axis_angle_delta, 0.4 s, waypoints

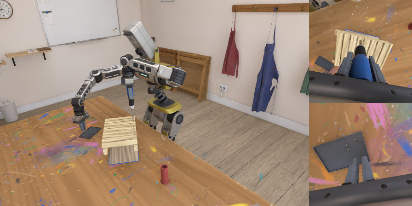R 561 -162 64, 0 0 -100, 89 45 0, 10. L 361 203 365, 0 0 -100, 53 85 0, 36. Base. Camera 992 1244 868, -55 -72 -42, -77 63 -6

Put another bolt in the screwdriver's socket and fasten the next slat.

right position: 0.0 0.0 -0.4; rotation: 0.70 -0.43 -0.57 0.1; gripper: 1.0
left position: 0.0 0.0 0.2; rotation: 0.16 0.59 -0.79 0.7; gripper: 2.6
base: 0.0 0.0 0.0
